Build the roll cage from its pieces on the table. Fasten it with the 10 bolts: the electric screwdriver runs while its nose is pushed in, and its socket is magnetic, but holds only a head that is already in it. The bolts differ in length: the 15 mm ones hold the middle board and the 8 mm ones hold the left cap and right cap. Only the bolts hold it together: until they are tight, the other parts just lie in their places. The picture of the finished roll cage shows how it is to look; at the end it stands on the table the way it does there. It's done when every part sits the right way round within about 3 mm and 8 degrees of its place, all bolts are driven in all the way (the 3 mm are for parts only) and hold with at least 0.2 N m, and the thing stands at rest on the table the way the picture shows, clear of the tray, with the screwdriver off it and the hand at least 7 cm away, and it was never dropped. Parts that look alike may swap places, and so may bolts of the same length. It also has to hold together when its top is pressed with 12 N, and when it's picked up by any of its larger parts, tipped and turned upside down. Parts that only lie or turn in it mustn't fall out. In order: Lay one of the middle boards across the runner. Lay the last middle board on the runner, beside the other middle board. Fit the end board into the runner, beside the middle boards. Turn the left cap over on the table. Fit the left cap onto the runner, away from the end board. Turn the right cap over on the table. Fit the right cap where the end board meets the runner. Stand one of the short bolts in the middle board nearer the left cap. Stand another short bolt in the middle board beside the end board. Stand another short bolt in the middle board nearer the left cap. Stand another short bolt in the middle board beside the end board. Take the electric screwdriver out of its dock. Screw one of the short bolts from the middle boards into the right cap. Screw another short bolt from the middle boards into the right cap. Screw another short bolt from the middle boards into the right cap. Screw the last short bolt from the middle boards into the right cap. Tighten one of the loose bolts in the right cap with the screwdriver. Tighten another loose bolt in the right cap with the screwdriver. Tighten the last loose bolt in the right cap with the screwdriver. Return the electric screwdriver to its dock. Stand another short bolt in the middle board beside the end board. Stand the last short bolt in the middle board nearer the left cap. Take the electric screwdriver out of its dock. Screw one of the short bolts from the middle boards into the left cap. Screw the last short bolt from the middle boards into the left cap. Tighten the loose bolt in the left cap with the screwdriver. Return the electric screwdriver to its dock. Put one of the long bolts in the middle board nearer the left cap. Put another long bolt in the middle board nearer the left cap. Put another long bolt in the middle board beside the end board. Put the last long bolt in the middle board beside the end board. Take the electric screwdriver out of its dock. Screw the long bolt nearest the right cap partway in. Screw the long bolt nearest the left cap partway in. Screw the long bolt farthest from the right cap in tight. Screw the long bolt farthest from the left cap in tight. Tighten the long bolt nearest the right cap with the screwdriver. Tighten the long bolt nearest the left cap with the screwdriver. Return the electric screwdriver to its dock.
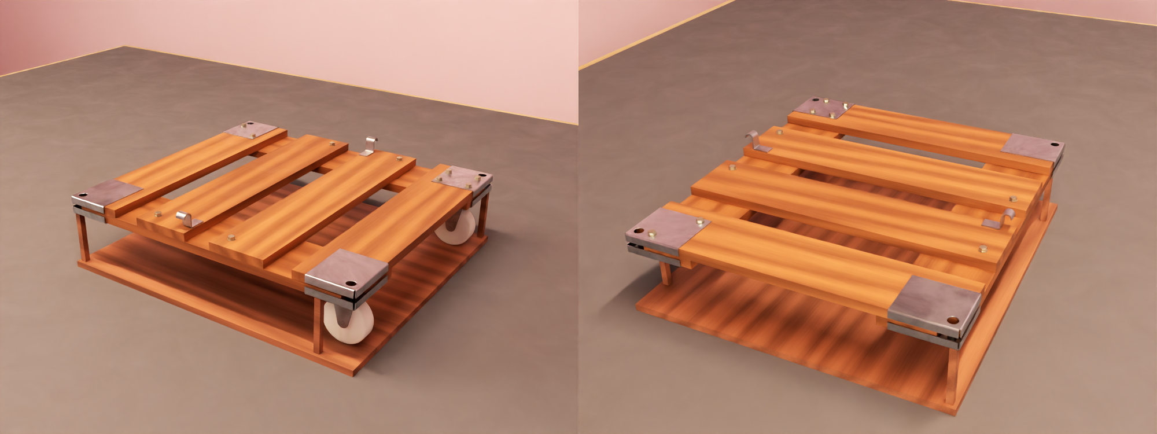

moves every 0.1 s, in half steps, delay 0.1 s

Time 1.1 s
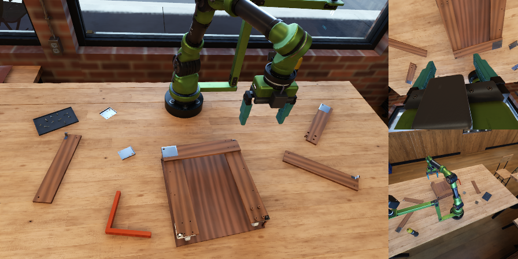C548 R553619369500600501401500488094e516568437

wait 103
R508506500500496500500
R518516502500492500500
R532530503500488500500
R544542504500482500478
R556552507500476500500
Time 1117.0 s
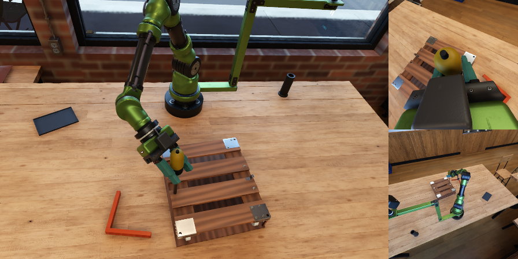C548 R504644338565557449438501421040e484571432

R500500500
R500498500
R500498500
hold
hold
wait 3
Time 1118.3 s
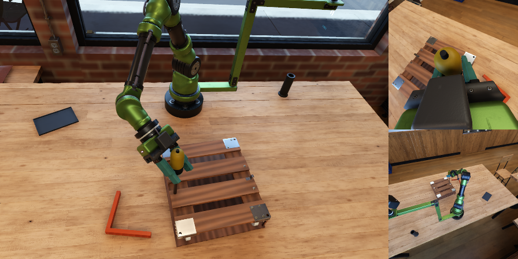C548 R504644338565557449438500421040e484571432

hold
hold
hold
hold
hold
hold
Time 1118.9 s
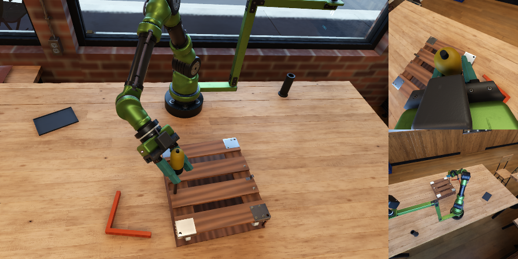C548 R504644338565557449438500421040e484571432

R498500500
R498502498
R498506498
R500508500
R500510500
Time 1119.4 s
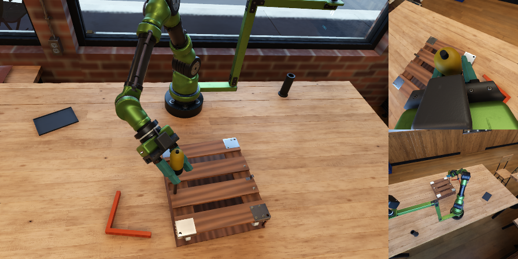C548 R504644338565557450438501421040e483571432

hold
R500508500
hold
R500508500
hold
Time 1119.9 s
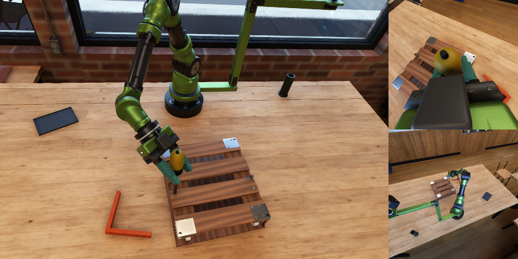C548 R504644338565557450438501421040e483571431

hold
hold
hold
R500508500
hold
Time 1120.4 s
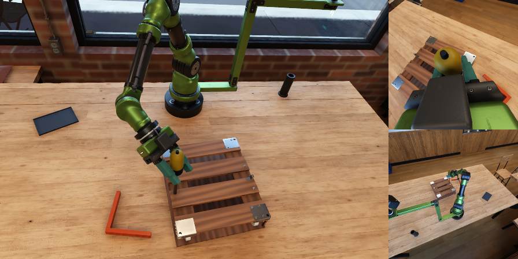C548 R504645338565557450438501421040e483571431

hold
R500508498
hold
R500508500
hold
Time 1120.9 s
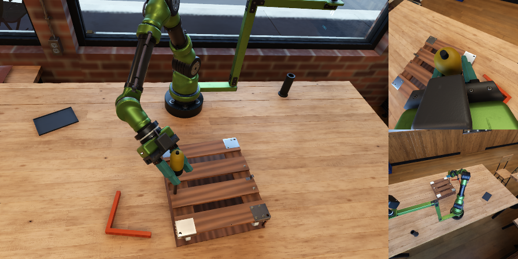C548 R504645338565557450438501421040e483571431

hold
R500508500
hold
hold
R500508500
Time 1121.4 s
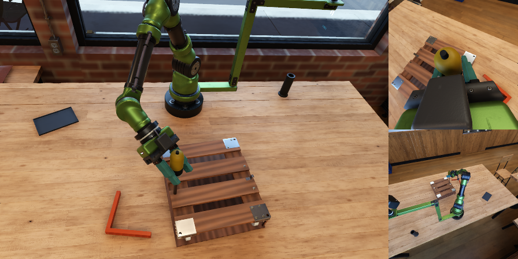C548 R504645338565557450438501421040e483571431

hold
R500508502
hold
R500510500
hold
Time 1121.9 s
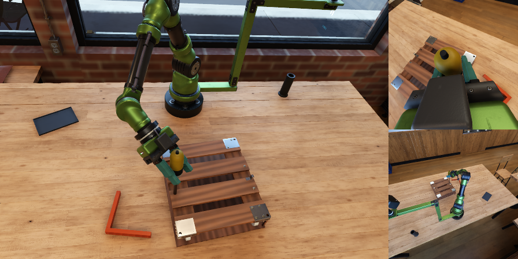C548 R504645338565556449438500421040e483571431

hold
hold
hold
hold
hold
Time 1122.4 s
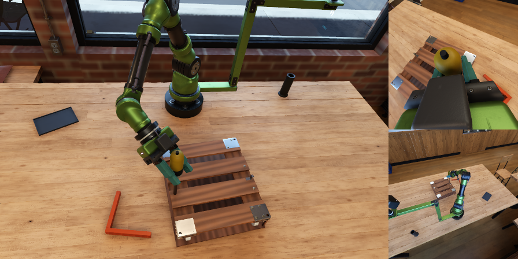C548 R504645338565556449438501421040e483571431

hold
R500508500
hold
hold
hold
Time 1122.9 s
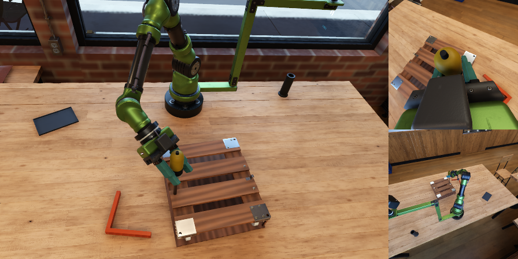C548 R504646338565556449438501421040e483571431

hold
hold
hold
hold
hold
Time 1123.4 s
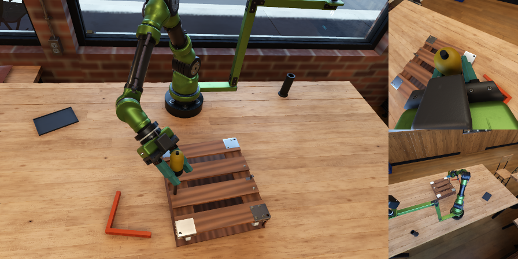C548 R504646338565556450439501421040e483571431

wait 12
R500504500
R500500500500496500500
R500498500500492500500
R500498502500492500500
R500496502
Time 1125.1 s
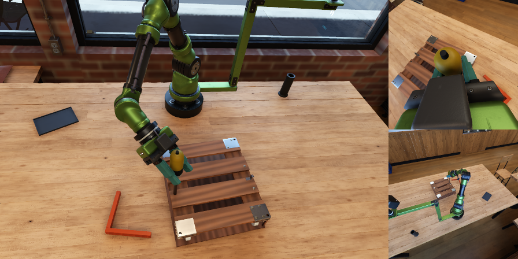C548 R504645338567557452441501419040e483572430

R500492502500496500500
R502490500
R500490500
hold
hold
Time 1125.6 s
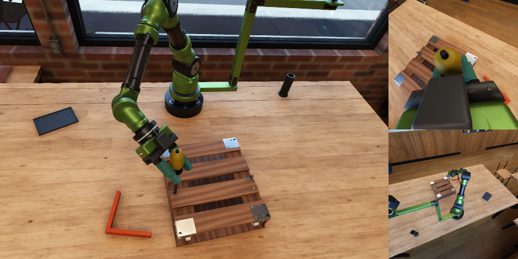C548 R504643339568556454443501418040e482572430

hold
hold
hold
hold
hold
hold
hold
R500498500
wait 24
R502496500
R508490500
R518486500500498500500
R539484501500496502500
R559484501500494500500
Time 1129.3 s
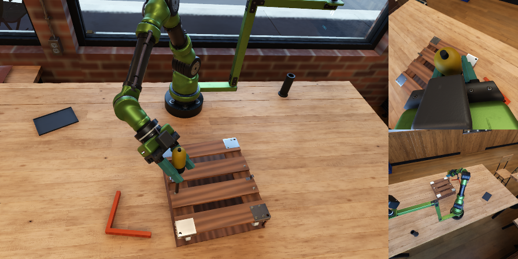C548 R506642339569556454444501417040e483571431

R578490501500494500500
R586494501500494500500
R589494504500492500500
R588496508500490500500
R590498510500492500500
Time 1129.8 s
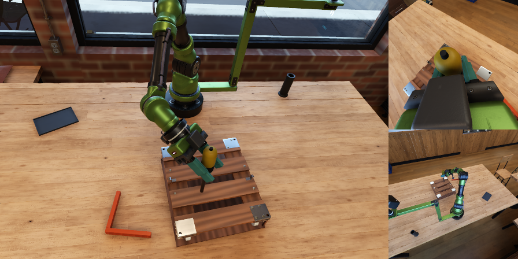C548 R526639339571557458449501414040e489570431

R594498511498492500500
R593498515498492500500
R591498517500492500500
R587498516500492500500
R578498516500492500500
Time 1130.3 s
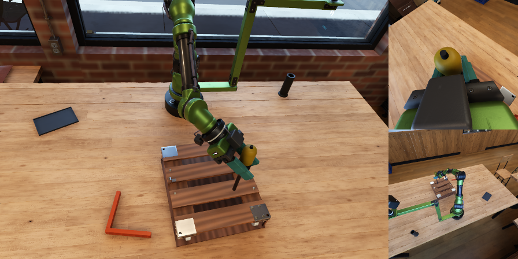C548 R551639343574557464456500410040e495569430

R562500514500494500500
R546502513500496500500
R525502508
R507502504
hold
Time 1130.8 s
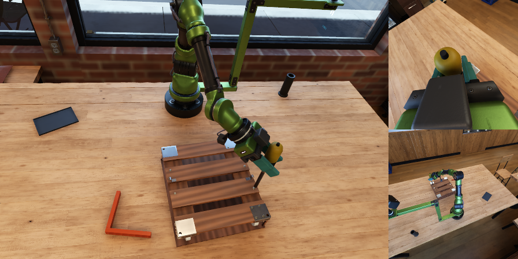C548 R567640346576557467460500408040e499570429

R500500500
hold
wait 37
R500502502
R500508502
R498510502
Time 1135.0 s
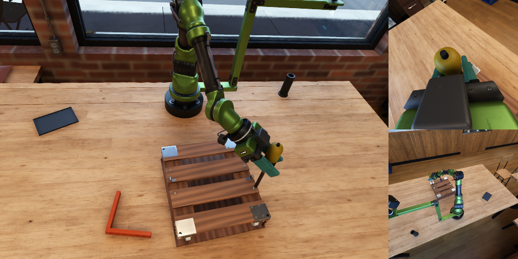C548 R567641346576557468460500408040e499570429

R498508502
R500506500
R500506500
R500506500
R498506500
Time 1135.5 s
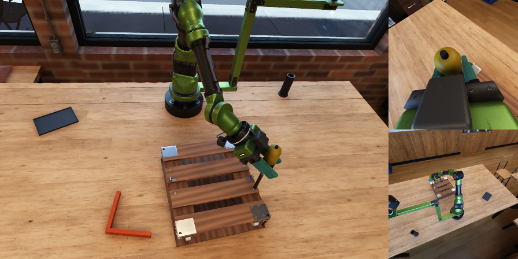C548 R566643346576557468460500408040e499571427

R498506500
R498508500
R500510500
hold
R500506502500498500500
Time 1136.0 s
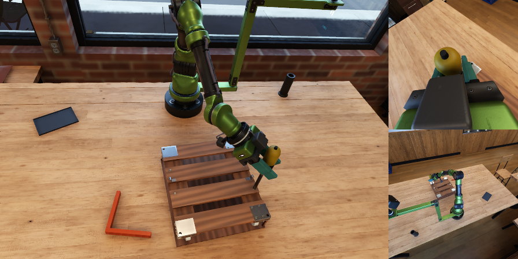C548 R566644346576557468460500408040e498571427

R500506502
hold
hold
hold
hold
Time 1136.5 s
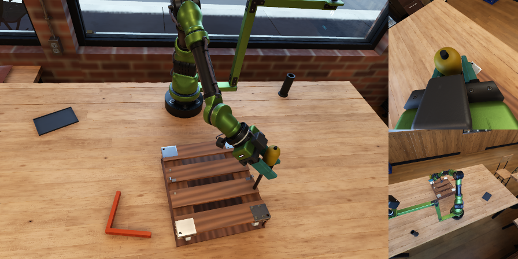C548 R566644347576556468461501408040e498571427

hold
hold
hold
hold
hold
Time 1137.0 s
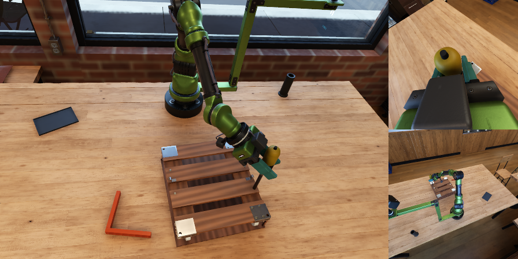C548 R566644346576557468461501408040e498571427

hold
hold
hold
hold
hold
